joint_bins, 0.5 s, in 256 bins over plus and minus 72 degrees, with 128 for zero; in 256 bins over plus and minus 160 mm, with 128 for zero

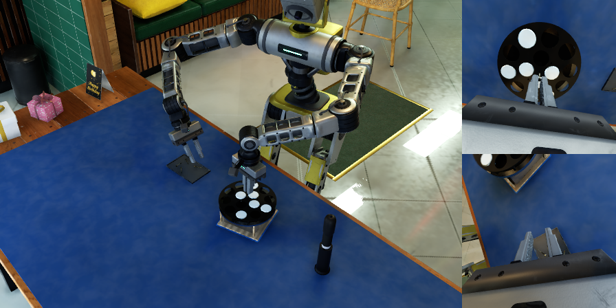R joints 62 56 -80 97 -84 56 -32, 453 -180 103, 8 51 -86, 91 -40 -15, 26. L joints 86 19 -101 73 -90 77 40, 516 83 134, 0 0 -100, -26 -97 0, 6. Torso joints 433. Base. Camera 1542 733 1280, -63 -44 -64, -57 82 -1

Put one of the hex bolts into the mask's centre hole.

139 127 113 137 96 156 168 60 127 128 128 127 128 127 128 0 128 128 128 128
